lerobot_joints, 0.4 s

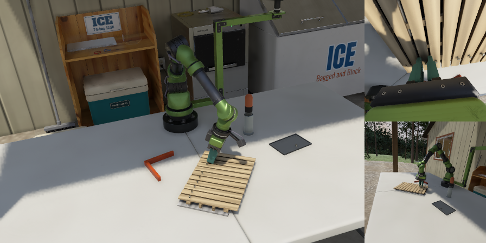R joints 13 37 30 103 -53 74 140, 383 22 805, -19 -24 -95, 79 -61 0, 15. Camera 1477 -346 1622, -85 20 -49, 27 96 -8
{"j1.pos": 13.3, "j2.pos": 37.3, "j3.pos": 30.1, "j4.pos": 102.7, "j5.pos": -53.0, "j6.pos": 74.1, "j7.pos": 139.9, "grip.pos": 16}

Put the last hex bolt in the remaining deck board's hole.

{"j1.pos": 13.2, "j2.pos": 36.5, "j3.pos": 30.3, "j4.pos": 102.7, "j5.pos": -52.8, "j6.pos": 75.0, "j7.pos": 138.9, "grip.pos": 16}
